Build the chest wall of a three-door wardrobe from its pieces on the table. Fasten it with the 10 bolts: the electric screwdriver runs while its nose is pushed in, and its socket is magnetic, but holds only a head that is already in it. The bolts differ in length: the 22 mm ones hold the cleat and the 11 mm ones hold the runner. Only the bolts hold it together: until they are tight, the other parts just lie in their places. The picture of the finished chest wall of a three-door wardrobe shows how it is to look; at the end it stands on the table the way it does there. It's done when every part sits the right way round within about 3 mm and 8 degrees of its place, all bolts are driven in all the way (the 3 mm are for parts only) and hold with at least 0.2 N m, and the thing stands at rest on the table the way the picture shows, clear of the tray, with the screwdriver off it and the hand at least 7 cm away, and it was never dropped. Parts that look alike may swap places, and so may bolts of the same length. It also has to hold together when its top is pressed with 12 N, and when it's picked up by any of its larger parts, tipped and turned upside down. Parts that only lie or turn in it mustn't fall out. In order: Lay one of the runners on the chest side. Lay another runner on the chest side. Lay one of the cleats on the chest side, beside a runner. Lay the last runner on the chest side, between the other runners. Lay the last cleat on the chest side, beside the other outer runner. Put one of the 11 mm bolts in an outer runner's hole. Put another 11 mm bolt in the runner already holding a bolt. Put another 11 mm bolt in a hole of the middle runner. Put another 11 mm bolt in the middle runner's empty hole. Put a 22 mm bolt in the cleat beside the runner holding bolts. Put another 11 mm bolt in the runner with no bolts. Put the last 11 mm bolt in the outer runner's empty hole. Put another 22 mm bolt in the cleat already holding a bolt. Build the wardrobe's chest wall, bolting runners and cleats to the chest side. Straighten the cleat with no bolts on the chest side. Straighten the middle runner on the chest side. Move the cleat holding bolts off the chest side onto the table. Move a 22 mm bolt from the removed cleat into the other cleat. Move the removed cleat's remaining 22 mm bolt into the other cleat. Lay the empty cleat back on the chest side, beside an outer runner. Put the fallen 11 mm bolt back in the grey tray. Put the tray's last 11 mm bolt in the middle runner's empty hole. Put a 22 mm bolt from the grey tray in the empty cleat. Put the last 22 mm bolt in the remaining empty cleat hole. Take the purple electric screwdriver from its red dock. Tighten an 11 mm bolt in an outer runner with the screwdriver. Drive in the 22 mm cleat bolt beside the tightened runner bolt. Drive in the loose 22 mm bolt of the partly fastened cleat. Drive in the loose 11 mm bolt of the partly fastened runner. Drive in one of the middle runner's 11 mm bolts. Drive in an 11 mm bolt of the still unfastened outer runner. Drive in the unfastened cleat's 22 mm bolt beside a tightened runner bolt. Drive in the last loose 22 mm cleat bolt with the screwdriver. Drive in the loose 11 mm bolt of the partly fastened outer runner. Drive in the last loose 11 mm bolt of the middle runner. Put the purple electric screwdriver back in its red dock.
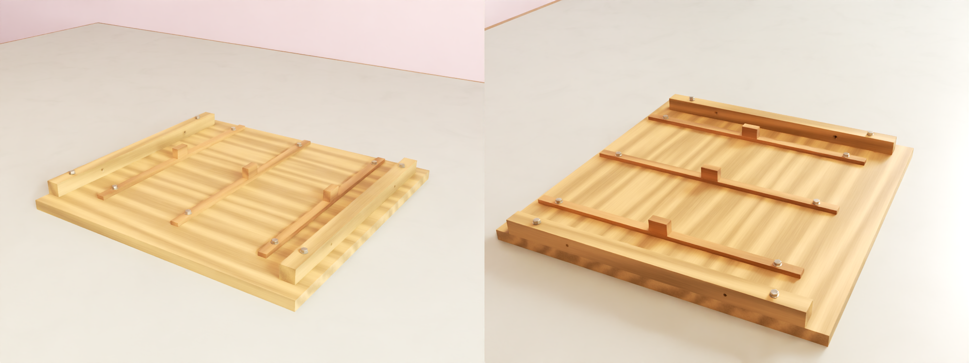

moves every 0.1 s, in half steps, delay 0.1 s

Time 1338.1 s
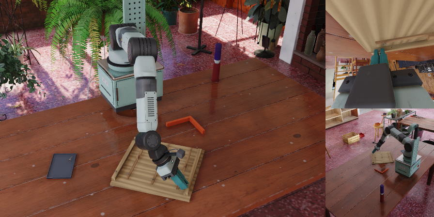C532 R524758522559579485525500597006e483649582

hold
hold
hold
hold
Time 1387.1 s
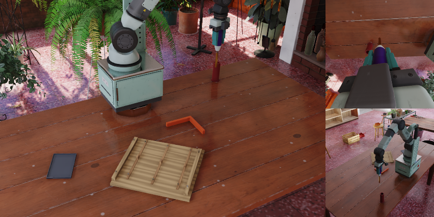C532 R571697711501600500421500439035e509595682

R481500395498490500500
R476504393498490502500
R472502394500492502500
R470500392500492500500
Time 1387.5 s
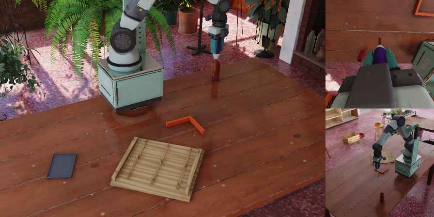C532 R566698689500600499425500434035e504591672

R471500396500490500500
R472504390500490500500
R470510388500490500500
R466514390498490500500
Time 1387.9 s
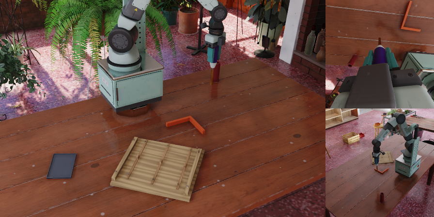C532 R560699666501600500430500429035e498588663

R465514394498490500500
R467514396500488500500
R469516396500488500500
R469518398500490500500
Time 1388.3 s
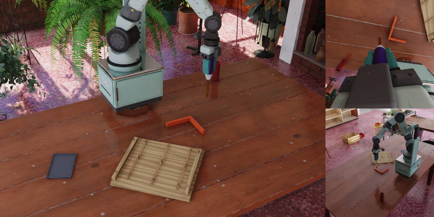C532 R553702644501600500436500423035e495587655

R469520394498490502500
R470522390498490500500
R474520392500490500500
R474520390500490500500
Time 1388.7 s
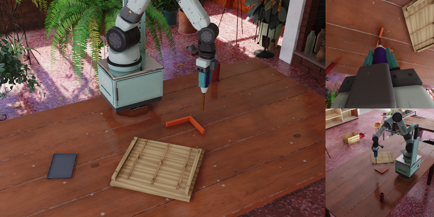C532 R547707622500600500442500419035e494589645

R474522394498490500500
R472524394498490500500
R474524394500490500500
R478522393500490500500
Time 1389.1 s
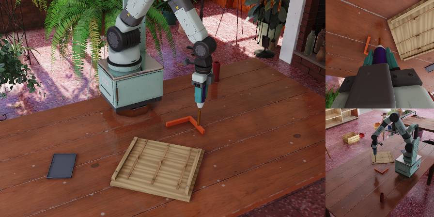C532 R541712599500600500448500415035e494594632

R479526403500492500500
R482534415498492500500
R488534443
R494530466
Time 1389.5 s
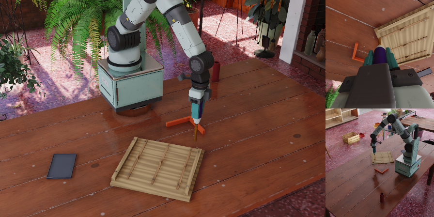C532 R537719580500600500454499411035e494601619

R499518486
R502508496500498500500
hold
R500498502500500500500
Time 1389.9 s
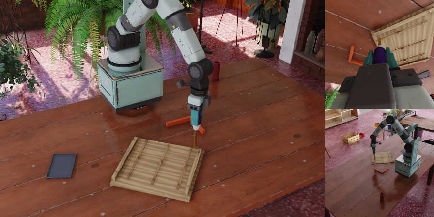C532 R537723577500600499454499411035e495605615

hold
hold
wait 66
R498498502
R490502507
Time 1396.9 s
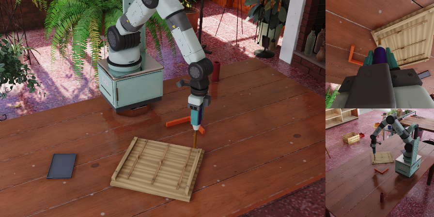C532 R536722577500600499454499411035e495605615

R485506511
R483512513
R485512513
hold
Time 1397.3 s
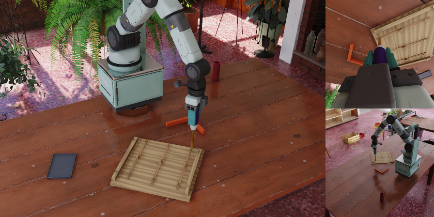C532 R534725579500600499454499411035e494604616

hold
R500498500
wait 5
R500502500
R500508500
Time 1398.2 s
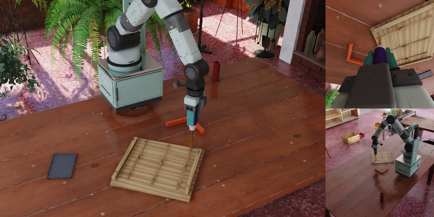C532 R533725580500600499454499411035e494604616

R500510500
R500508500
R500508500
R500508500
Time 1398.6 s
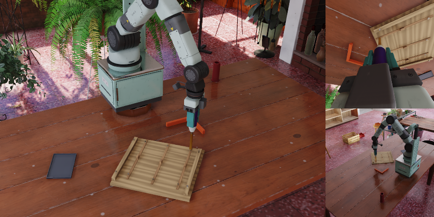C532 R533727580500600499454499411035e495605615

R500508500
R500508500
hold
hold
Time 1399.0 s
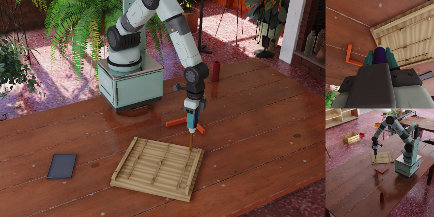C532 R533728580500600499454499411035e496606615

R498506502
R498508502
hold
hold
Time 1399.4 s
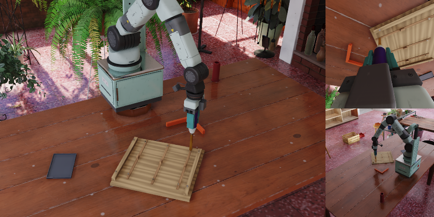C532 R533729580500600499454499411035e496606615

hold
R500508502
hold
hold
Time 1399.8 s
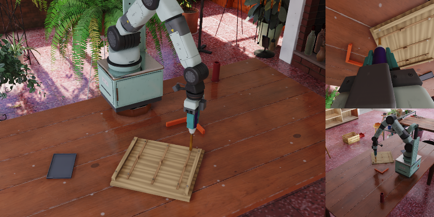C532 R533729580500600499454499411035e496606614

hold
hold
hold
hold
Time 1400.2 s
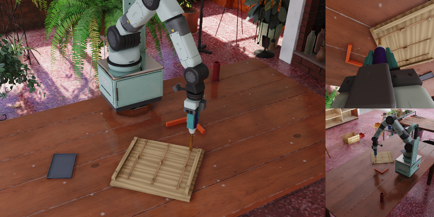C532 R533729580500600499454499411035e496606614

hold
hold
hold
hold
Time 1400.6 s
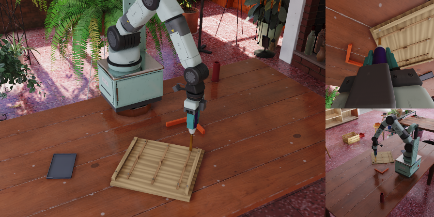C532 R533729580500600499454499411035e496606614

hold
hold
hold
hold
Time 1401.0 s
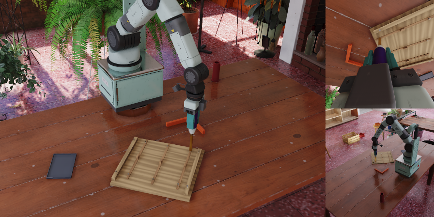C532 R533729580500600499454499411035e496606614

hold
hold
hold
hold
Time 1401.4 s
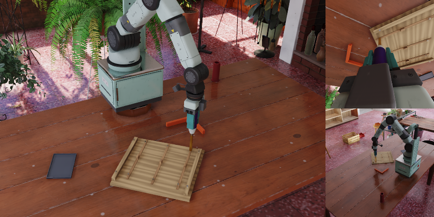C532 R533729580500600499454499411035e496606614

hold
hold
hold
hold
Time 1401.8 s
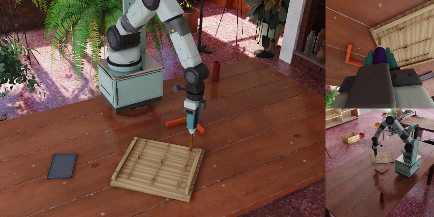C532 R533729580500600499454499411035e496606614

hold
hold
hold
hold
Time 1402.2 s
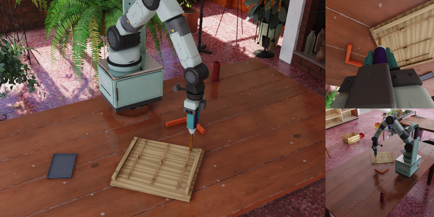C532 R533729580500600499454499411035e496606614

hold
hold
hold
hold
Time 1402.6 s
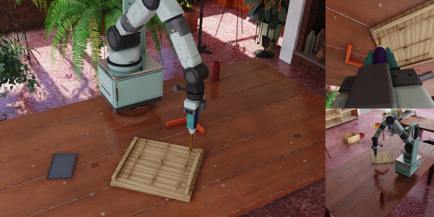C532 R533729580500600499454499411035e496606614

hold
hold
hold
hold
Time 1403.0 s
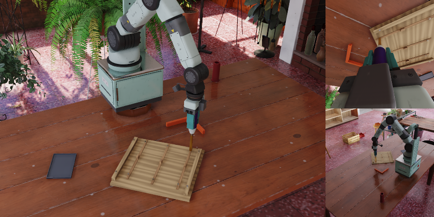C532 R533729580500600499454499411035e496606614

hold
hold
hold
hold
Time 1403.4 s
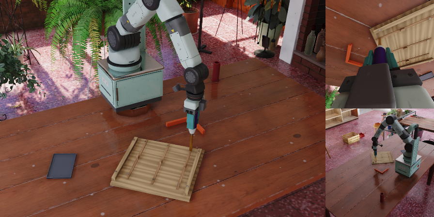C532 R533729580500600499454499411035e496606614

hold
hold
R500506500
hold
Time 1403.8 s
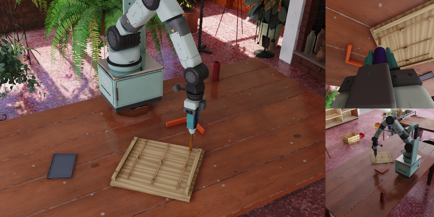C532 R533729580500600499454499411035e496606614

R500508502
hold
hold
R498506500
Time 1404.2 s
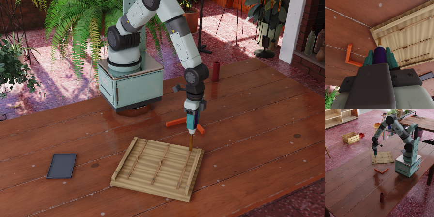C532 R533729580499600499454499411035e496606614

hold
R500508502
R500508502
hold
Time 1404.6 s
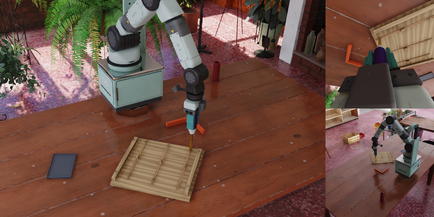C532 R533730580500600499454499411035e496607614

hold
hold
R500508502
hold
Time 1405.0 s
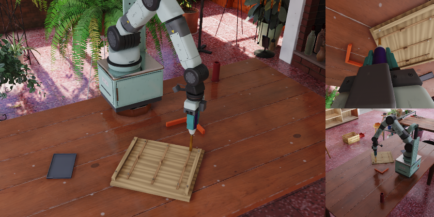C532 R533730580500600499454499411035e496607614

hold
hold
R500508502
hold
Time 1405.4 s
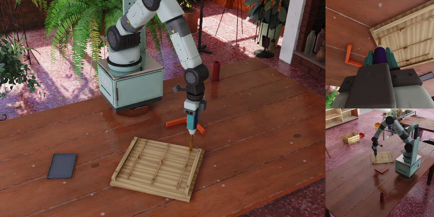C532 R533730580499600499454499411035e496607614

hold
hold
hold
hold
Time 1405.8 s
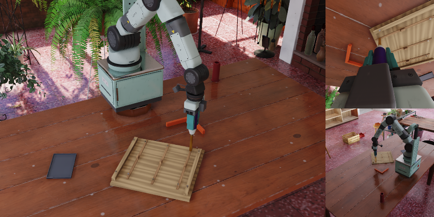C532 R533730580499600499454499411035e496607614

hold
hold
hold
hold
